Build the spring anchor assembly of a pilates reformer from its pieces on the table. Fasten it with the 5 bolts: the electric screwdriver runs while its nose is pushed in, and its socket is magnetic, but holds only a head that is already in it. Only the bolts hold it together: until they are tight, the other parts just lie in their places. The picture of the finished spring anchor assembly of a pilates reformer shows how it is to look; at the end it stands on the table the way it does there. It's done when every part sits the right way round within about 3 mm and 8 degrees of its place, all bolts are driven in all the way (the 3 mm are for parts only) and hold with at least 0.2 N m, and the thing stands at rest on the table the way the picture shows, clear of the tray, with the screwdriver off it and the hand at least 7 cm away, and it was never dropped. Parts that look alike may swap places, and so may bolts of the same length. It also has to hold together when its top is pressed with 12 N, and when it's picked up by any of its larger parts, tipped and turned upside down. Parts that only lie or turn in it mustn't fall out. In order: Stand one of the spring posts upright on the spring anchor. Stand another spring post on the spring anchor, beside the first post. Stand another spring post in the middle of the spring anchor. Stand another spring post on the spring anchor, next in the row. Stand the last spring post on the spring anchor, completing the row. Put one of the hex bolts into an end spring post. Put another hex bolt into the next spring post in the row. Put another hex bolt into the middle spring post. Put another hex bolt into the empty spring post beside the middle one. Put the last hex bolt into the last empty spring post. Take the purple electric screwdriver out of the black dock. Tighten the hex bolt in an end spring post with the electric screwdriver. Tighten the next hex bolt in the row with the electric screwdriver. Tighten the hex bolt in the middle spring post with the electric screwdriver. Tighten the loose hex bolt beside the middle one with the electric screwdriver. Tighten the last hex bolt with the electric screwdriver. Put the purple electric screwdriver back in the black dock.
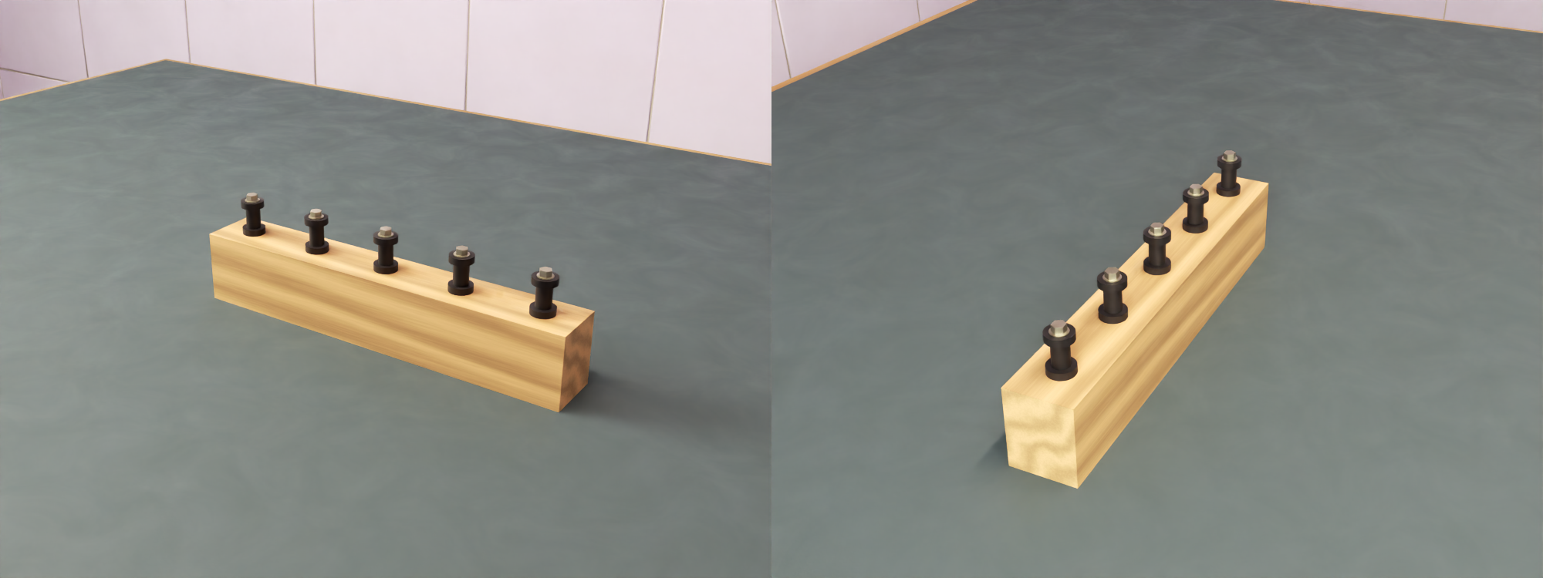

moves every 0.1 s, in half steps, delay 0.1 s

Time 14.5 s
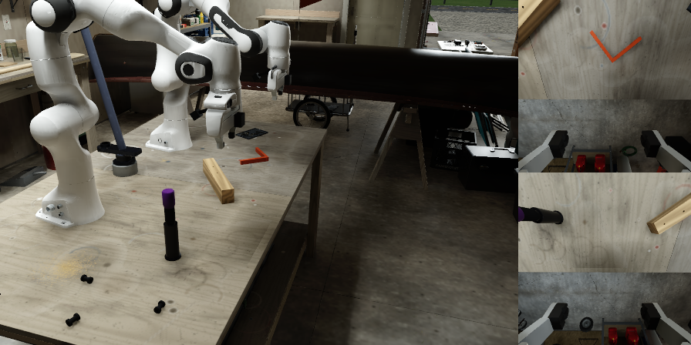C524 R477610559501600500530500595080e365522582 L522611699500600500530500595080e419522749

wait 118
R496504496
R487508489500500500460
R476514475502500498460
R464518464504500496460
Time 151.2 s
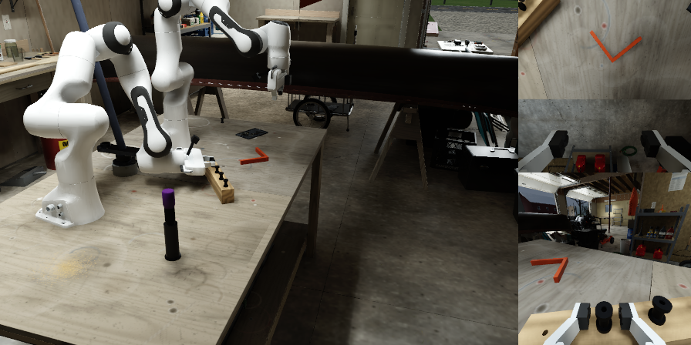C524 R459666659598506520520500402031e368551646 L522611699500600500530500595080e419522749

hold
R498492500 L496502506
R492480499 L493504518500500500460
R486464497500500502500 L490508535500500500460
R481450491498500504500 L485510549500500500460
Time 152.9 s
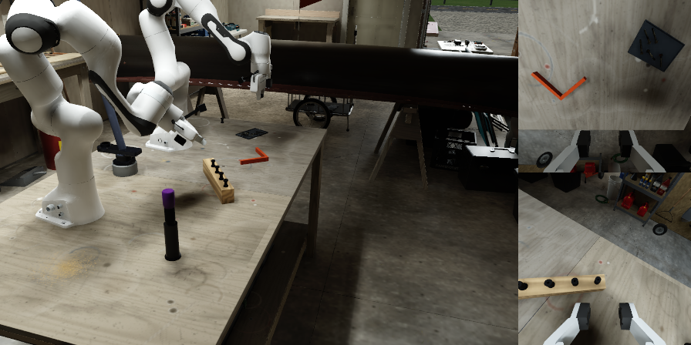C524 R455629610577564501519478404031e354526555 L505628759500600500530500595031e399521761

R500474436493504522500e446504503 L468522600
R501484456497504514500 L468520602
R497488458499504512500 L466518600
R497482448497504516500 L460518597
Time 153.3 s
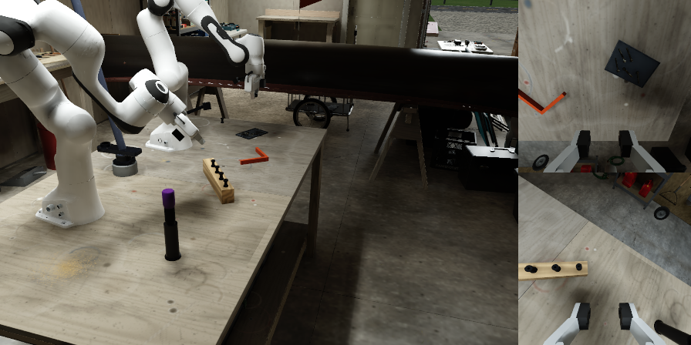C524 R455624597566575497521477405031e342527554 L498633780501600499530500595031e396522763

R497478446497504518500 L454518595
R495480452497504516500 L452516593
R490474442495504520500e449536455 L453516589
R485464423496506528500 L457518585
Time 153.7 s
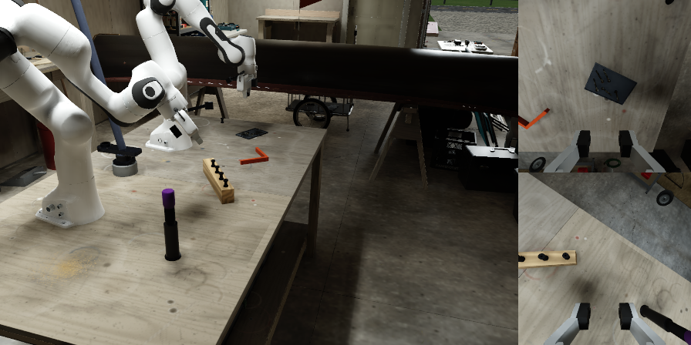C524 R454620586556583493522478405031e332530551 L488636801501600500531500595031e394522764

R473452414500506536500 L465518578
R463446418503506540500 L474520570
R457440425504508540500 L483516551
R458436432504508538500 L488510533
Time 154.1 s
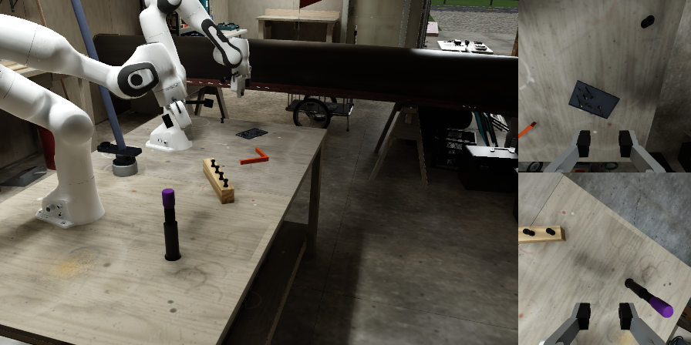C524 R448609568532594493524485404031e319542540 L481641817501600500530500595031e397522766

R460432438506508536500e496508492 L493504518
R462434444506508536500
R469442446506506530500
R475450447503504520500
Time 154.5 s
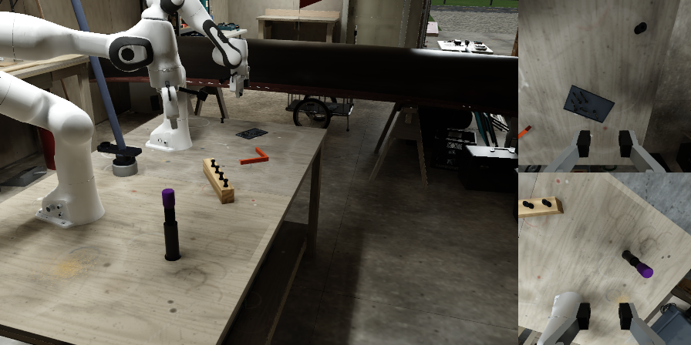C524 R439595555508600498522496402031e316545538 L479642820501600500530500595031e399522767

R481464455501504512500
R490476469
R497488482498502504500
R500496492
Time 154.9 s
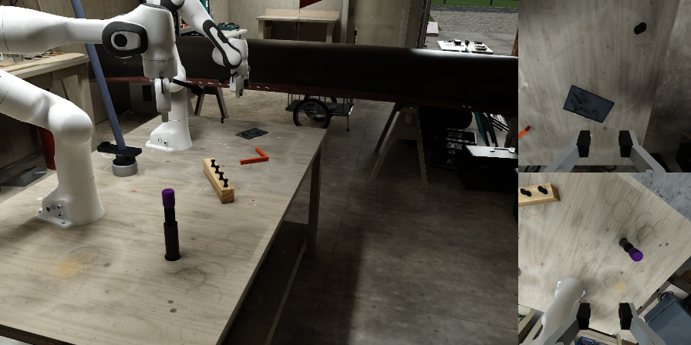C524 R436588547501600500520500402031e316544539 L479641820501600500530499595031e399522767

hold
hold
hold
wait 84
L494508506
